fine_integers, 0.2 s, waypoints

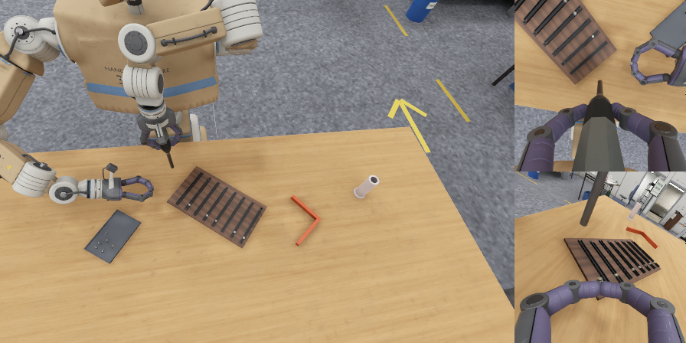R 372 -45 834, -5 93 -36, 90 20 39, 0, tips 0 -7 129, 0 6 130. L 316 20 994, -3 0 -100, 20 -98 0, 23, tips 0 19 145, 0 -20 146. Base. Camera 785 117 1637, -46 21 -86, 20 97 12
37206,-4516,83413,-11193,-18590,-12275,0,0,-747,12921,0,590,12979,31636,2014,99380,-31251,-3139,429,2268,0,1893,14521,0,-2035,14605,0,0,0

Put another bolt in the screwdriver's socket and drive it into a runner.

34784,-849,83603,-12296,-13050,-11911,0,0,-517,12795,0,118,12714,31687,2040,99379,-31327,-3005,358,733,0,-413,13446,0,1322,12996,5,-30,2
